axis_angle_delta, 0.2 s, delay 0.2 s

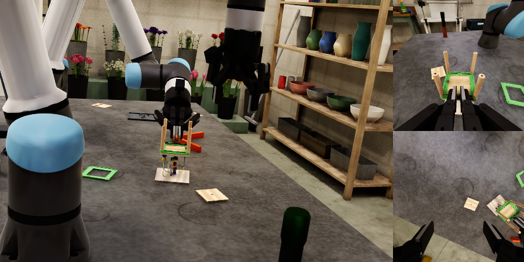R 431 -281 250, 0 0 -100, -50 87 0, 85. L 383 -25 110, -19 -86 -46, -98 22 0, 6. Camera 67 -1169 439, 30 92 -26, 95 -28 10

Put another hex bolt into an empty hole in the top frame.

right position: 0.0 0.0 0.0; rotation: 0.56 -0.81 -0.17 0.1
left position: -0.1 -0.5 0.0; rotation: -0.44 -0.55 0.71 0.9; gripper: 0.0
